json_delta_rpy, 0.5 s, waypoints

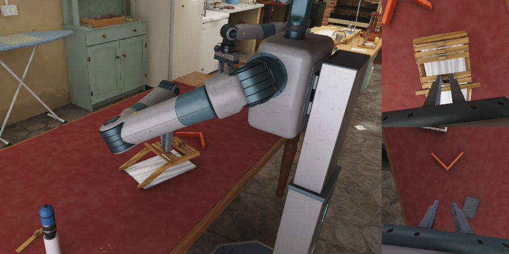R 473 -372 1019, 0 0 -100, 96 -28 0, 39. L 475 89 858, 1 0 -100, -96 28 -1, 21. Camera -262 1065 1594, 48 -75 -46, -82 -56 6

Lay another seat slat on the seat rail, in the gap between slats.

{"right": {"position": {"x": 0.0, "y": 0.2, "z": 0.1}}, "left": {"position": {"x": 1.2, "y": 16.9, "z": 33.9}, "rotation": {"roll": 0.1, "pitch": 0.1, "yaw": 3.5}, "grip": 0.21}}
